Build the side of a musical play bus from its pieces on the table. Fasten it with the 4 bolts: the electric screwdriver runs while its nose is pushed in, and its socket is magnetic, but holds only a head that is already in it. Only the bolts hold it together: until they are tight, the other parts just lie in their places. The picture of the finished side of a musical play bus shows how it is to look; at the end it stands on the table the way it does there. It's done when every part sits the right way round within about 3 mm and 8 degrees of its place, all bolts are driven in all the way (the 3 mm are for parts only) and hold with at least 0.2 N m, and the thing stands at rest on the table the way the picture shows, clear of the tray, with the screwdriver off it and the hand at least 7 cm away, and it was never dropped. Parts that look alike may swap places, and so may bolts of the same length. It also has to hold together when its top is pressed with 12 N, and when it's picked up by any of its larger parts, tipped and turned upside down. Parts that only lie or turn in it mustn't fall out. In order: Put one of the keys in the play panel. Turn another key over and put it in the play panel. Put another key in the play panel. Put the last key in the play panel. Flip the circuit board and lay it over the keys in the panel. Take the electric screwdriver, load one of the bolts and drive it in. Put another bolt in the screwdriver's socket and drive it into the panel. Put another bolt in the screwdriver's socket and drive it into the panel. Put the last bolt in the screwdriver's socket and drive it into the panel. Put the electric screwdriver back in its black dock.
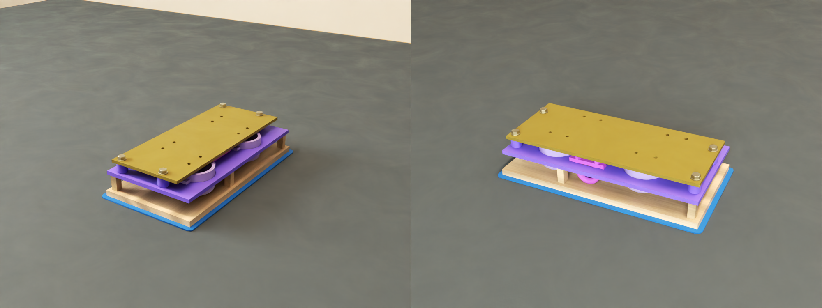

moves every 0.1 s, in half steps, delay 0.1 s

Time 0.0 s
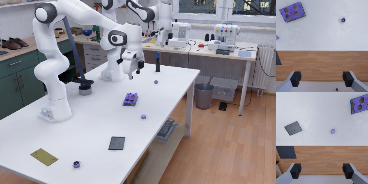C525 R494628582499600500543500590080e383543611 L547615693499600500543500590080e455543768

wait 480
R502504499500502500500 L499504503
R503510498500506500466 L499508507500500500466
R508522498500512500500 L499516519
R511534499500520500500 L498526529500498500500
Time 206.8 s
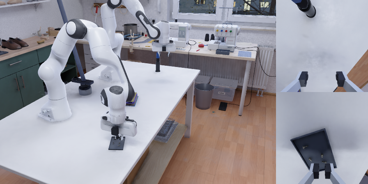C525 R472698532499600501593501463010e426566600 L555659783500600500600500492054e457543782

L479494598
L475494599
L472496593
L476496580502498499500
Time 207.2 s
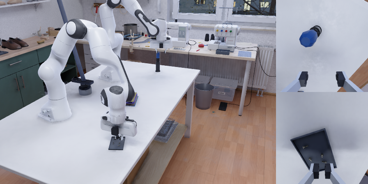C525 R472698532499600501593501463010e426566600 L550658803500600499600500493054e452543788

L482496563
L489496543
L493498529
L495500516501498502500
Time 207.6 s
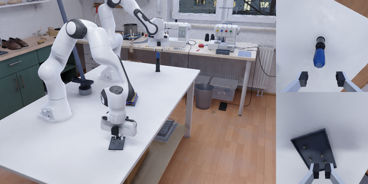C525 R472698532499600501593501463010e426566600 L546657815500600499600500494054e449543790

hold
hold
hold
hold
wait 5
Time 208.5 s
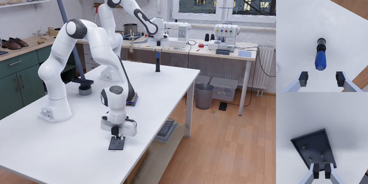C525 R472698532499600501593501463010e426566600 L546657816499600500600501494054e449543790

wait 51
R500506500
R500516500
R500524500500498500500
R500528500
R499522498
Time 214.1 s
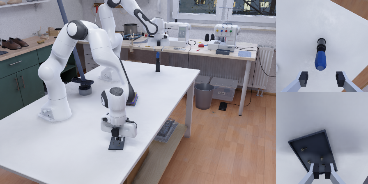C525 R472701532499600501593501463010e428568599 L546657816499600500600501494054e449543790

R500514500
R500508500
R499506498
R499504498
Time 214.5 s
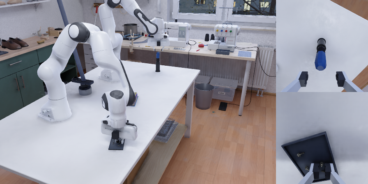C525 R472705532499600501593501464010e430570598 L546657816499600500600501494054e449543790

R500504500
hold
hold
hold
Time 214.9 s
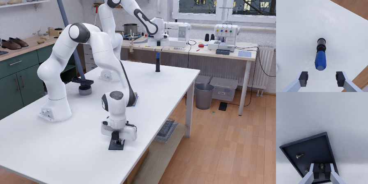C525 R472706532499600501593501464010e430571597 L546657816499600500600501494054e449543790

hold
R500502500
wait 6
R500498500
hold
hold
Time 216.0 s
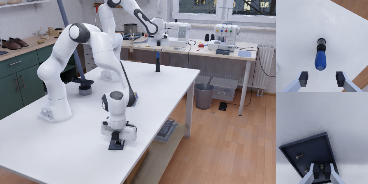C525 R472706532499600501593501464010e430571597 L546657816499600500600501494054e449543790

R500500500500500500497
hold
hold
hold
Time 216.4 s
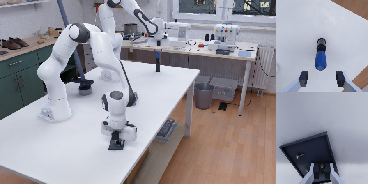C525 R472706532499600501593501464006e430571597 L546657816499600500600501494054e449543790

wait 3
R500500500500500500496
R500500500500500500497
hold
hold
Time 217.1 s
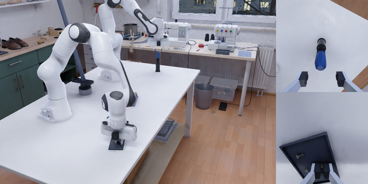C525 R472706532499600501593501464006e430571597 L546657816499600500600501494054e449543790

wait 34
R500498500
R500492500
R501488502500496500500
R500486504500486500500
R499490507500474500500
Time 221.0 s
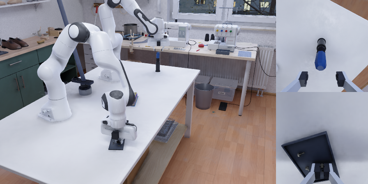C525 R472704532499600501594501465006e429570598 L546657816499600500600501494054e449543790

R500498509500468500500
R499508510500470500500
R500510509500480500500
R500510504500490500500
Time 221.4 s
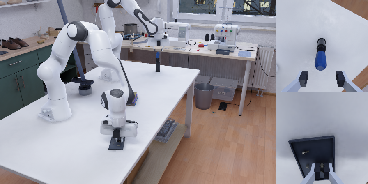C525 R472704534499600501599501485006e428569597 L546657816499600500600501494054e449543790

R501508502
R499506498
hold
R500502500500500500505
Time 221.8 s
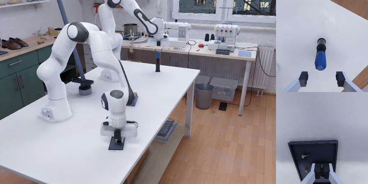C525 R472706534499600501599501489006e428569596 L546657816499600500600501494054e449543790

hold
hold
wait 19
R499500498
R499500494
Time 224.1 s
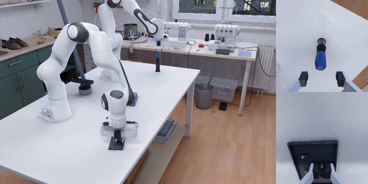C525 R472706534499600501599501489011e428570596 L546657816499600500600501494054e449543790

R499500489
R499498489
R499498489
R500500491
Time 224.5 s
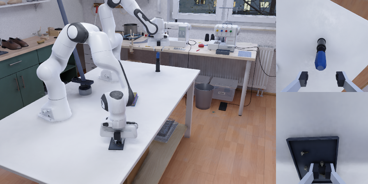C525 R472706533499600501599501489011e429570596 L546657816499600500600501494054e449543790

hold
hold
R500500500
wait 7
R500500500500500500497
hold
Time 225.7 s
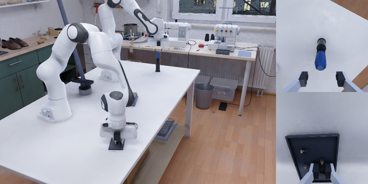C525 R472706532499600501599501489011e429570595 L546657816499600500600501494054e449543790

R500500500500500500509
R500500500500500500497
hold
hold
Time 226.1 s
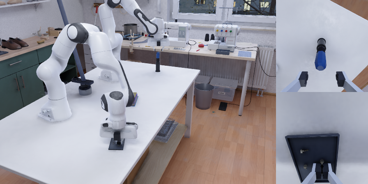C525 R472706532499600501599501489002e429570595 L546657816499600500600501494054e449543790

hold
hold
R500502500
hold
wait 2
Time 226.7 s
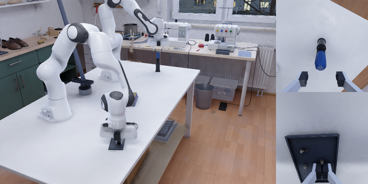C525 R471706532499600501599501489002e429570595 L546657816499600500600501494054e449543790

R498502501
hold
hold
R500504500
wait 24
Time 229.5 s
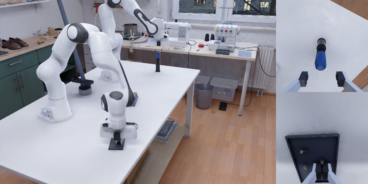C525 R472706532499600501599501489002e429570595 L546657816499600500600501494054e449543790

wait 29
L500508500500496500500
L497518499500490500500
L496534500500484500500
L494544501500482500500
L496546500500488500500
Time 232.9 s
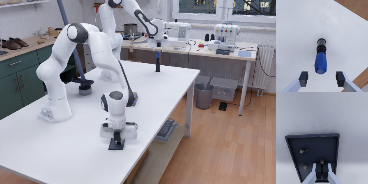C525 R472706532499600501599501489002e429570595 L546661816500600500600500501054e452543789

L499538498
L500526500
L500518500
L500510500
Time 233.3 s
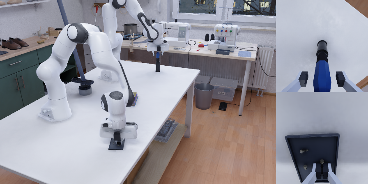C525 R472706532499600501599501489002e429570595 L545669816499600500600501507054e460544787

hold
hold
L500500500500500500460
L500500500500500500460
L500500500500500500460
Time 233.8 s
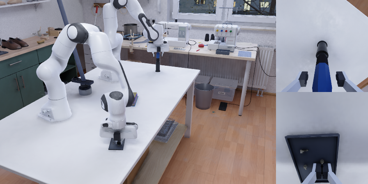C525 R472706532499600501599501489002e429570595 L545670816500600500600500507054e461544786

L500500500500500500460
L500500500500500500467
hold
hold
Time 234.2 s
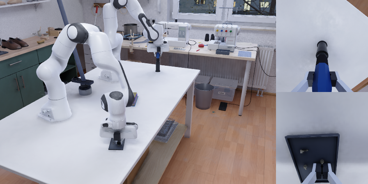C525 R472706532499600501599501489002e429570595 L545670816500600500600500507028e461544786

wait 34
R500502500 L500494500
R500498500 L500486500
R501490502 L500472500
R502480503 L502456499
R505472513505502497500 L501438497
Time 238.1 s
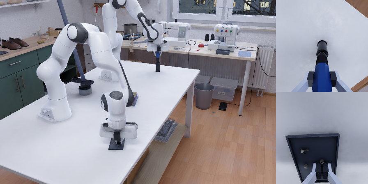C525 R472705532499600501599501489002e428570595 L545668816499600500600501507028e458543787

R509468525510502497500 L501426497
R516464537515504494500 L505422488
R521464550520504491500 L511426474500502500500
R524466564525506488500 L520438454500504500500
